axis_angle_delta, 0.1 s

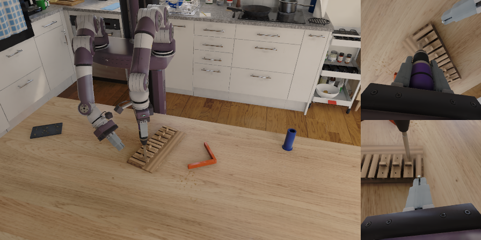R 560 129 71, 24 72 -65, 97 -17 17, 2. L 558 244 180, 0 0 -100, -86 -50 0, 36. Base. Camera 1396 602 876, -79 -19 -58, -23 97 0

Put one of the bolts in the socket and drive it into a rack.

right position: 1.1 3.5 -1.0; rotation: 0.50 0.60 -0.63 12.0; gripper: 0.0
left position: 0.0 0.0 -0.2; rotation: 0.76 -0.65 0.02 0.3; gripper: 2.6
base: 0.0 0.0 0.0
